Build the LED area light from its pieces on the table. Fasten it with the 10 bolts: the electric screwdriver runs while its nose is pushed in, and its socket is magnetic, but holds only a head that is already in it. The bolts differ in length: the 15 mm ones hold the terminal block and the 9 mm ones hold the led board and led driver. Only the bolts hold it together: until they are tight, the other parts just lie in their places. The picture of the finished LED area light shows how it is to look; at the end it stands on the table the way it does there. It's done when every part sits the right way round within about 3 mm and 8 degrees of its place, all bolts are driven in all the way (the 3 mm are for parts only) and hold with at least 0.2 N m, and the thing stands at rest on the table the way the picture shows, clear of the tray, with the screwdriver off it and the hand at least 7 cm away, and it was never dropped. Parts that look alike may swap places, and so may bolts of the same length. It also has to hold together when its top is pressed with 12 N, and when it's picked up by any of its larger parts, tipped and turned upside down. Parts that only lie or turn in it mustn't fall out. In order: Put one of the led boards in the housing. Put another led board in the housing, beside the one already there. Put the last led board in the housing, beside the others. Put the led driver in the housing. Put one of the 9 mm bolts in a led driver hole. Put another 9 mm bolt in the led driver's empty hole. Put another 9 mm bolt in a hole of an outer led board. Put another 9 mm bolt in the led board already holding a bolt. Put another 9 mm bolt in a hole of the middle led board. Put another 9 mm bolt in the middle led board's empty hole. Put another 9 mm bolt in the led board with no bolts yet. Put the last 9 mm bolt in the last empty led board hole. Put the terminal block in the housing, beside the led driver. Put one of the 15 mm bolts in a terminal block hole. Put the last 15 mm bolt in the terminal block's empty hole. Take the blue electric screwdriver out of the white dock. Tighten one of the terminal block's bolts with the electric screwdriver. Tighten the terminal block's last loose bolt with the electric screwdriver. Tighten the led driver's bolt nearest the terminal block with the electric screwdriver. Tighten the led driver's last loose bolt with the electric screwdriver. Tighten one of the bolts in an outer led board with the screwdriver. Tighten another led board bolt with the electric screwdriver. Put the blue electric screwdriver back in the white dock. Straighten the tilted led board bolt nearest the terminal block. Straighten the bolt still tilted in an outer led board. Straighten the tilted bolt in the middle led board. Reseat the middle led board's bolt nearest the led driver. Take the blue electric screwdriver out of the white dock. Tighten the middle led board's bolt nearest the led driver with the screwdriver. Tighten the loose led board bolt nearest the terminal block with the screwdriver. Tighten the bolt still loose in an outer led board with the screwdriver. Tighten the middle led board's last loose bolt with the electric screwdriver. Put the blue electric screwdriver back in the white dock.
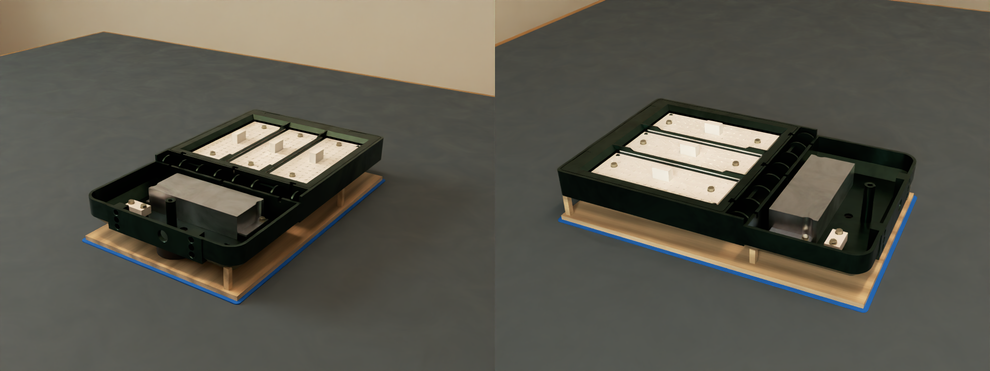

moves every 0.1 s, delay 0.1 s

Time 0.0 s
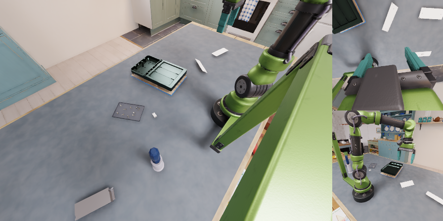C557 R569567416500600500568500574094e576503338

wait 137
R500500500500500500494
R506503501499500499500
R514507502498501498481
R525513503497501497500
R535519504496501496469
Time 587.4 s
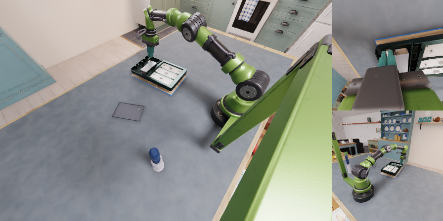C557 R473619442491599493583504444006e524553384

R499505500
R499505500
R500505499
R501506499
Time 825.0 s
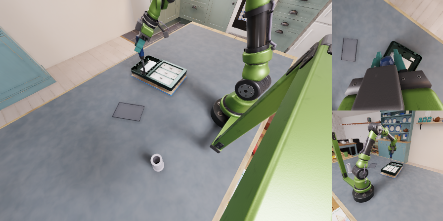C557 R461586407444583499492496600034e552513363

R500500500
hold
hold
hold
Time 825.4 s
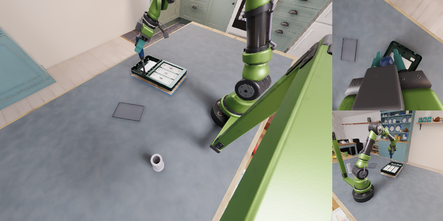C557 R461586407445583499492496600034e552513363

hold
hold
hold
hold
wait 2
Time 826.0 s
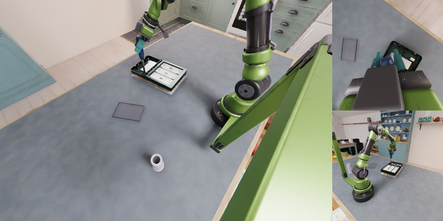C557 R461586407445583499492496600034e552513363

hold
hold
hold
hold
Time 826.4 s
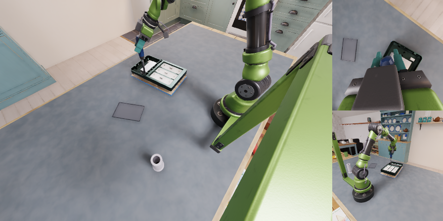C557 R461586407445583499492496600034e552513363

hold
hold
hold
hold
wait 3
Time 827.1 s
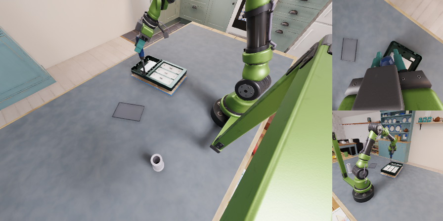C557 R461586407445583499492496600034e552513363

hold
hold
hold
hold
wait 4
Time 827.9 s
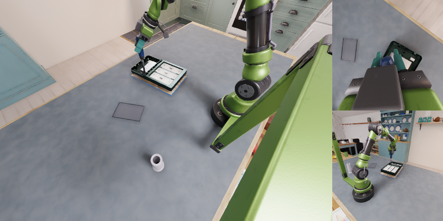C557 R461586407445583499492496600034e552513363

hold
hold
hold
hold
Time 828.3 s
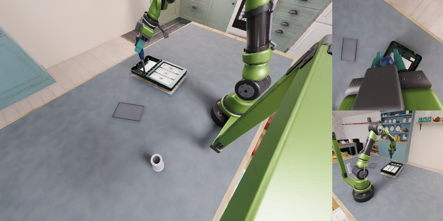C557 R461586407445583499492496600034e552513363

hold
hold
hold
hold
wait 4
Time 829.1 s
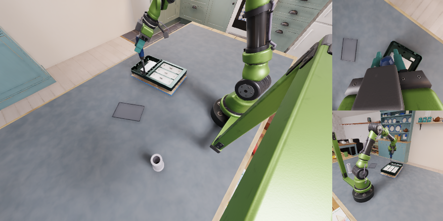C557 R461586407445583499492496600034e552513363

hold
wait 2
R500500500
R500501499
R500502499
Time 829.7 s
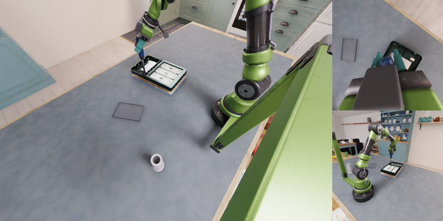C557 R461586407445583499492496600034e552513363

R499502499
R499502499
R500502499
hold
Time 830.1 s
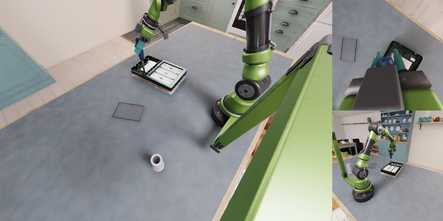C557 R460587406445583499492496600034e551513363

R501502500499500500500
R500502500
hold
R500503499
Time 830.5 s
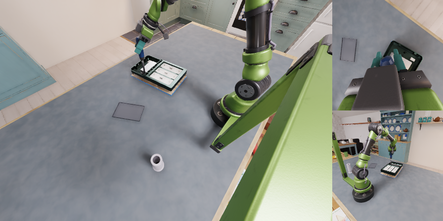C557 R461587407445583499492496600034e551513363

hold
hold
hold
hold
R500503499
